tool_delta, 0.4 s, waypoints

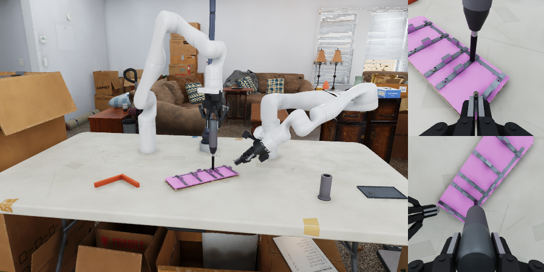R 41 308 1264, 0 100 0, -92 0 39, 37. L 157 467 1227, -71 63 31, 33 -8 94, 2. Camera 542, 0 28 96, 100 0 0

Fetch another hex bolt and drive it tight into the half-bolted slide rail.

R500500499500500500463 L516496552501502511499
